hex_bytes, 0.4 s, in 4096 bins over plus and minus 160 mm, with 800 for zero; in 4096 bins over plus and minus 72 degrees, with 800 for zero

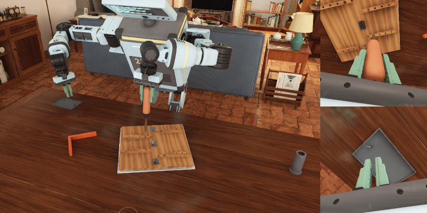R -519 719 1394, 15 99 -7, -78 8 -62, 9. L -53 543 1026, -6 100 3, -94 -7 34, 32. Base. Camera 784, 0 50 87, 100 -1 0

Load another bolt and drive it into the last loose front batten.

44C8AA7D579B706899E9B8826CD8D385D815800FEE800800800
